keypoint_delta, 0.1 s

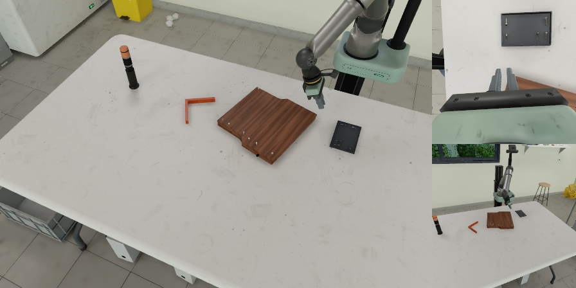R 395 1012 1028, 40 91 -15, -36 0 -93, 12. Base. Camera 1849, -2 77 63, 100 3 0

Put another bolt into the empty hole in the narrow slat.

R517518483532482493534482492
